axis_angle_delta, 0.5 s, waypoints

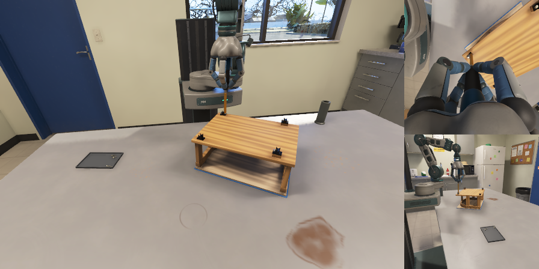R 352 50 263, 0 0 -100, 88 -47 0, 16, tips 0 -17 154, 18 0 155, 0 18 155, -18 0 155. Base. Camera 1024 -125 448, -86 10 -51, 14 99 -4

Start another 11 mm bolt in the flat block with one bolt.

position: 0.4 0.1 0.1; rotation: -0.66 0.49 -0.57 0.1; gripper: 0.1; thumb: 0.1 1.9 -1.1; index: -3.3 -0.3 -2.4; middle: 0.4 -3.1 -2.3; ring: 3.1 -0.3 -2.2
base: 0.0 0.0 0.0
